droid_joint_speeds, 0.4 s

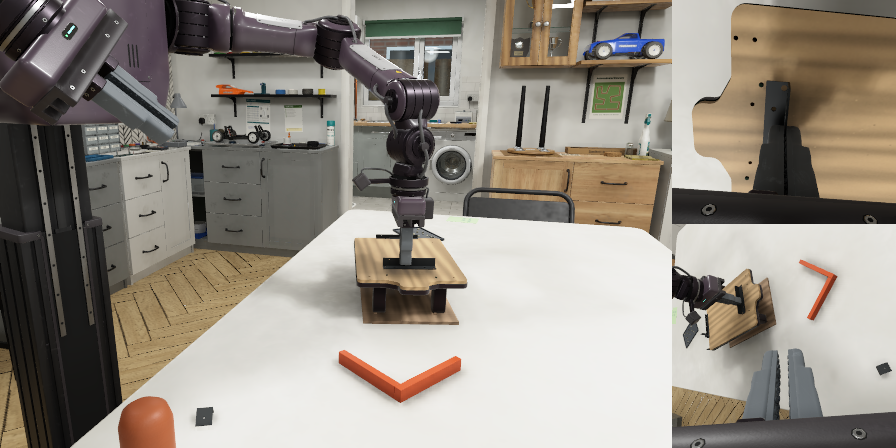R joints 100 84 -97 125 -44 22 -48, 458 -169 371, 30 71 -64, 29 -71 -64, 6. L joints 86 47 -111 80 -66 1 154, 522 307 113, 0 0 -100, -51 86 0, 0. Torso joints 798. Base. Camera 859 -492 395, -51 83 -25, 85 52 1

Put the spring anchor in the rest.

[0.00, 0.00, 0.00, 0.00, 0.00, 0.00, 0.00, 0.93, -0.05, -0.13, 0.02, -0.13, 0.01, 0.01, 0.01, 1.00, 0.000, 0.000, 0.000, 0.000]
